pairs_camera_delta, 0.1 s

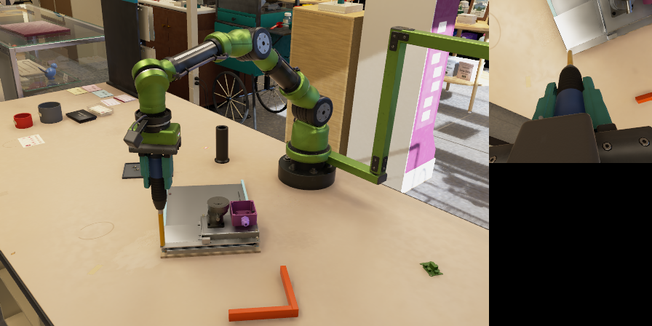R -179 37 992, -2 89 45, 100 5 -6, 32. Camera 658, 2 -90 -44

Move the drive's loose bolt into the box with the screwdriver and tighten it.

position x=+0 y=-7 z=-2 rotation rx=+0.1 ry=+0.0 rz=+0.1 grip=-32
